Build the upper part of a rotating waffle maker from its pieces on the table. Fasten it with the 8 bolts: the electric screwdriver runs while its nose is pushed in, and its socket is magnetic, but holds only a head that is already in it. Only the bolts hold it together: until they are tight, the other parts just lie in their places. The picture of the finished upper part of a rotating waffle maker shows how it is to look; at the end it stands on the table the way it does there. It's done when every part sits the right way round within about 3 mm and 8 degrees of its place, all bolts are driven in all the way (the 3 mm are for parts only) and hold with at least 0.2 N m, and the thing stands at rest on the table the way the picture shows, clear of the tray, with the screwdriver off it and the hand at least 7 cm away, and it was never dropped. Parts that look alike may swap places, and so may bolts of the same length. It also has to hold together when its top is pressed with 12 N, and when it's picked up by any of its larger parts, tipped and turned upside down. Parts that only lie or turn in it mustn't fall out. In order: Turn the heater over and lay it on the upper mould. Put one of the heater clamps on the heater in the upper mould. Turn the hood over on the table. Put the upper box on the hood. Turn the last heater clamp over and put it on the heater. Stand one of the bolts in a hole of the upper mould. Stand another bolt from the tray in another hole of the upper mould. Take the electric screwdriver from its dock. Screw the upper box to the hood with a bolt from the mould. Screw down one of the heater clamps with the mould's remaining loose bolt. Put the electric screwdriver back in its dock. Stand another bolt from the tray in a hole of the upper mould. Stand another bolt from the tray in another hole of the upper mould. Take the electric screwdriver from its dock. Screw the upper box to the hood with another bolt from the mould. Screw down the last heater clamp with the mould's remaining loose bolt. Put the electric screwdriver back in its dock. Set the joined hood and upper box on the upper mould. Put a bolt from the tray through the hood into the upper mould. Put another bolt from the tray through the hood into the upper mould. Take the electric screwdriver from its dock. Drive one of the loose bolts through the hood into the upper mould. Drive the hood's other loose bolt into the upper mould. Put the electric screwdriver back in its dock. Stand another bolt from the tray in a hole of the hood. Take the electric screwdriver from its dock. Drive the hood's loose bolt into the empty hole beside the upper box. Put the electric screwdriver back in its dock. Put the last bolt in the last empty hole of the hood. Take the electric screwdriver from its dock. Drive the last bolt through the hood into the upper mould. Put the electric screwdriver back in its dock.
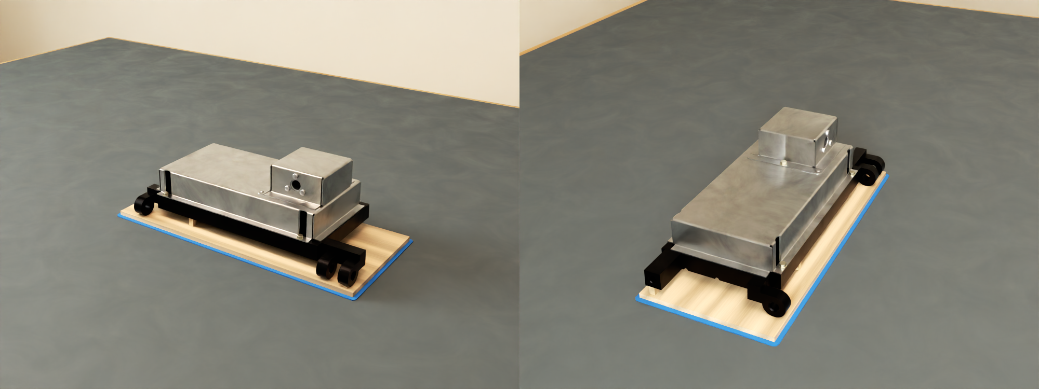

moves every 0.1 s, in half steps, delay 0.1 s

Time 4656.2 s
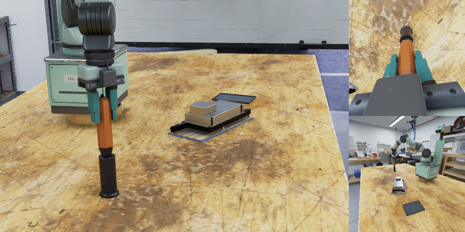C518 R458603550501600498417500444032e460507624

R499494502502500501500
hold
hold
hold
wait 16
R499500502502500501524
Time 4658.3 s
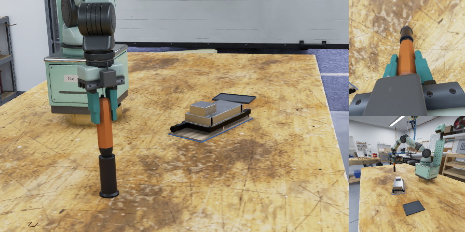C518 R458602550501600499417500444032e460507624

hold
hold
hold
hold
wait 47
R500494500
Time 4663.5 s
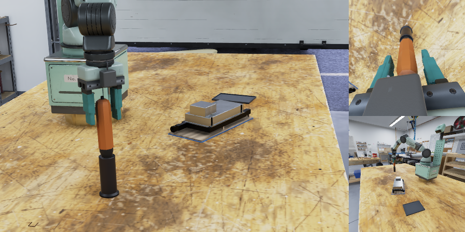C518 R458602551500600499417500444056e460507624

R502484501
R502470501
R502458501
R502448501
R500442500
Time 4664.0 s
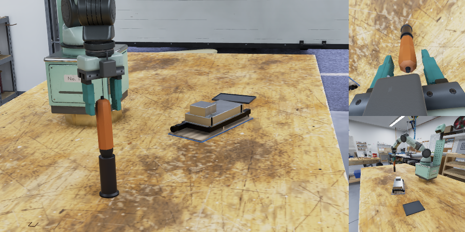C518 R459594551500600499417500444056e459503627

R500444500
R500450500
R500460500
R500474500
R499488502
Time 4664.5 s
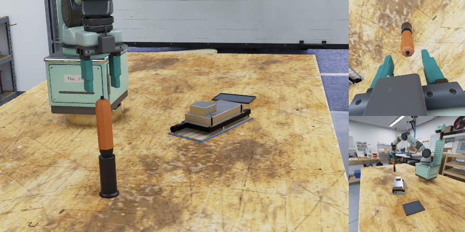C518 R459582551500600499417500444056e458499629

hold
hold
hold
hold
hold
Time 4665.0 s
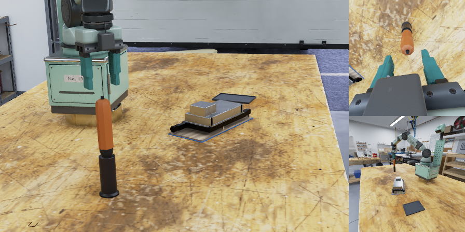C518 R458582551500600499417500444056e458499630

hold
hold
hold
hold
hold
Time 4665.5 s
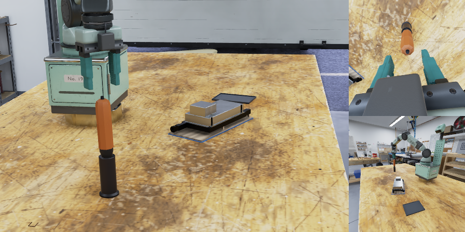C518 R458582551500600499417500444056e458499630

done
